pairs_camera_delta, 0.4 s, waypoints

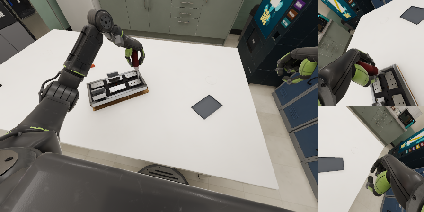R 420 -95 415, 1 56 83, 3 -83 56, 3, tips 18 34 106, 18 60 108, 6 43 74, -10 40 66, -21 39 60. L -113 -216 603, -5 56 83, -84 43 -33, 26, tips 16 -22 124, 24 -63 125, 6 -64 125, -10 -43 56, -22 -42 51. Base. Head 12 56. Camera 552, 0 -56 -83

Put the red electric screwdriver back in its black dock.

R: position x=-1 y=+0 z=+1 rotation rx=+0.1 ry=-0.4 rz=+0.3 grip=+1 thumb thumb_x=+0 thumb_y=+0 thumb_z=+0 index index_x=+0 index_y=+0 index_z=+0 middle middle_x=+0 middle_y=+0 middle_z=+0 ring ring_x=+0 ring_y=+0 ring_z=+0 little little_x=+0 little_y=+0 little_z=+0 | L: position x=+1 y=+2 z=+2 rotation rx=-0.2 ry=+0.1 rz=+0.0 grip=+10 thumb thumb_x=+0 thumb_y=+4 thumb_z=+0 index index_x=+0 index_y=-5 index_z=+0 middle middle_x=+0 middle_y=-5 middle_z=+0 ring ring_x=+0 ring_y=+2 ring_z=+0 little little_x=+0 little_y=+0 little_z=+0 | base forward=+0 left=-1 turn_left=+0.0 | head pan=+0.5 tilt=-0.1
